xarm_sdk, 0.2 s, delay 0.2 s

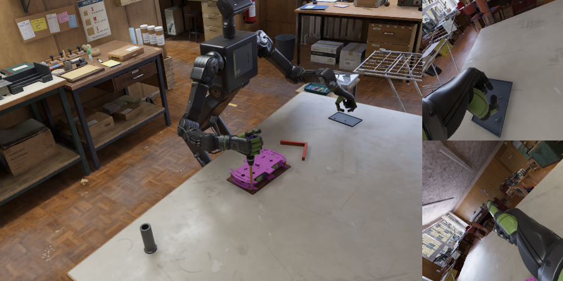R 510 -436 1015, 50 86 3, 86 -50 8, 0, tips 66 95 80, 22 42 74, 5 41 74, -12 38 72, -28 41 73. L 562 262 815, 11 -18 -98, -87 -50 -1, 5, tips 18 -32 107, 18 -62 108, 7 -44 74, -10 -40 66, -21 -39 60. Base. Camera 1198 -1470 1759, -59 62 -52, 76 64 -9
right.set_servo_cartesian([510.4, -436.4, 1014.9, 68.6, -85.0, 171.2])
right.set_gripper_position(0)
right.move_thumb(66.3, 94.7, 79.8)
right.move_index(22.1, 42.2, 74.0)
right.move_middle(5.2, 40.5, 73.5)
right.move_ring(-11.7, 38.1, 72.3)
right.move_little(-28.0, 41.0, 73.1)
left.set_servo_cartesian([561.5, 261.8, 815.3, -179.7, -11.9, -60.1])
left.set_gripper_position(47)
left.move_thumb(17.5, -32.4, 106.6)
left.move_index(17.9, -61.7, 107.9)
left.move_middle(6.7, -43.9, 73.9)
left.move_ring(-10.3, -40.3, 65.8)
left.move_little(-21.0, -38.9, 59.6)
base.move(0.0, 0.0, 0.0)

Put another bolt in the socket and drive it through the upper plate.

right.set_servo_cartesian([510.6, -436.8, 1009.9, 64.4, -85.2, 175.4])
right.move_thumb(64.9, 95.5, 79.3)
right.move_index(22.5, 43.0, 69.0)
right.move_middle(5.3, 41.5, 68.5)
right.move_ring(-12.0, 39.0, 68.2)
right.move_little(-28.2, 41.3, 71.3)
left.set_servo_cartesian([562.3, 259.8, 775.5, -180.2, -12.0, -56.4])
left.move_thumb(17.3, -32.5, 106.8)
left.move_index(17.7, -61.6, 107.8)
left.move_middle(6.6, -44.0, 74.0)
left.move_ring(-10.4, -40.3, 65.8)
left.move_little(-20.7, -38.9, 59.7)
